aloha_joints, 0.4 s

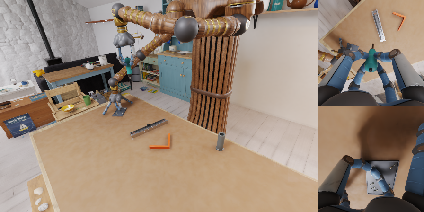R joints 80 60 -108 85 56 -73 -66, 568 -577 4, -1 -8 -100, 14 99 -8, 3, tips 0 -11 162, 146 0 158, 0 12 163, -144 0 159. L joints -1 91 -76 84 91 -102 6, 605 -215 506, -3 -4 -100, -19 98 -3, 29, tips 0 25 178, 23 0 178, -1 -23 178, -26 1 177. Torso joints 454. Base. Camera 1161 658 737, -59 -65 -49, -71 70 -7
[-0.015, 1.589, -1.321, 1.459, 1.589, -1.787, 0.105, 0.15, 0.000, 0.025, 0.178, 0.023, 0.000, 0.178, -0.001, -0.023, 0.178, -0.026, 0.001, 0.177, 1.400, 1.053, -1.886, 1.482, 0.969, -1.282, -1.158, 0.02, 0.000, -0.011, 0.162, 0.146, 0.000, 0.158, 0.000, 0.012, 0.163, -0.144, 0.000, 0.159, 0.454, 0.000, 0.000, 0.000]

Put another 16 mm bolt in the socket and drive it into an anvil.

[-0.016, 1.590, -1.320, 1.457, 1.589, -1.787, 0.104, 0.07, 0.000, -0.006, 0.159, -0.017, 0.000, 0.150, 0.000, 0.019, 0.147, 0.018, -0.001, 0.144, 1.399, 1.051, -1.887, 1.478, 0.969, -1.280, -1.159, 0.00, 0.000, -0.007, 0.163, 0.145, 0.000, 0.158, 0.000, 0.006, 0.163, -0.147, 0.000, 0.158, 0.453, 0.000, 0.000, 0.000]
